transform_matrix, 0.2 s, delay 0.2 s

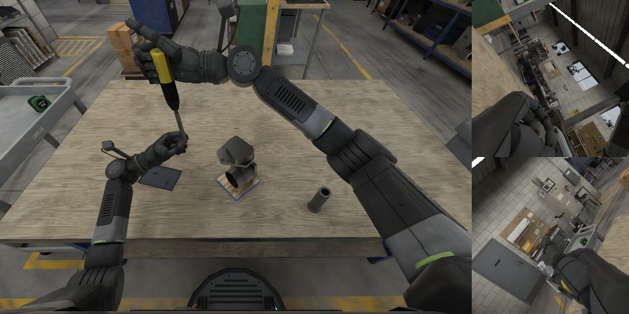R 435 204 1243, -57 82 0, 82 57 0, 0, tips 66 95 80, 22 48 75, 5 45 76, -11 44 76, -29 47 75. L 467 146 1000, -22 -93 28, -97 23 -2, 0, tips 18 -41 106, 19 -54 108, 7 -45 63, -10 -43 56, -22 -42 51. Base. Head 0 50. Camera 79 2 1413, 63 0 -78, 0 -100 0
right matrix: 0.002 0.822 -0.569 0.435 -0.002 0.569 0.822 0.204 1.000 0.000 0.002 1.243; gripper: 0.000; thumb: 0.066 0.095 0.080; index: 0.022 0.048 0.075; middle: 0.005 0.045 0.076; ring: -0.011 0.044 0.076; little: -0.029 0.047 0.075
left matrix: 0.048 -0.973 -0.225 0.467 0.276 0.229 -0.933 0.146 0.960 -0.018 0.280 1.000; gripper: 0.000; thumb: 0.018 -0.041 0.106; index: 0.019 -0.054 0.108; middle: 0.007 -0.045 0.063; ring: -0.010 -0.043 0.056; little: -0.022 -0.042 0.051
base: 0.000 0.000 0.000
head: 0.000 0.871

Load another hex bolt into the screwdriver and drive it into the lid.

right matrix: 0.000 0.822 -0.569 0.435 0.005 0.569 0.822 0.204 1.000 -0.003 -0.004 1.244; thumb: 0.065 0.096 0.079; index: 0.022 0.048 0.072; middle: 0.005 0.045 0.072; ring: -0.012 0.045 0.072; little: -0.029 0.047 0.074
left matrix: 0.058 -0.987 -0.151 0.468 0.319 0.161 -0.934 0.146 0.946 0.006 0.324 1.013; thumb: 0.019 -0.046 0.103; index: 0.020 -0.049 0.105; little: -0.021 -0.042 0.051
